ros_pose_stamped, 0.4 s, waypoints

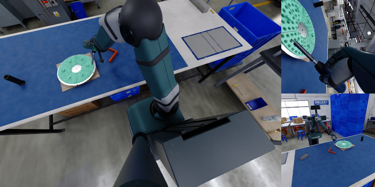R 625 292 166, 63 -13 -77, 44 87 21, 24, tips 16 28 124, 21 67 125, 4 67 125. Base. Camera -7 155 676, 34 -12 -93, -33 -95 0
pose: {position: {x: 0.6252, y: 0.2920, z: 0.1664}, orientation: {x: 0.253, y: 0.906, z: 0.021, w: 0.340}}
gripper: {position: 0.0240}
thumb: {thumb_x: 0.0163, thumb_y: 0.0280, thumb_z: 0.1236}
index: {index_x: 0.0207, index_y: 0.0668, index_z: 0.1249}
middle: {middle_x: 0.0042, middle_y: 0.0673, middle_z: 0.1249}
base: {forward: 0.0000, left: 0.0000, turn_left: 0.000}

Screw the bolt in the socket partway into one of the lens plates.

pose: {position: {x: 0.6471, y: 0.3702, z: 0.1905}, orientation: {x: 0.115, y: 0.857, z: 0.031, w: 0.502}}
gripper: {position: 0.0095}
thumb: {thumb_x: 0.0173, thumb_y: 0.0531, thumb_z: 0.1146}
index: {index_x: 0.0202, index_y: 0.0494, index_z: 0.1191}
middle: {middle_x: 0.0044, middle_y: 0.0603, middle_z: 0.1220}
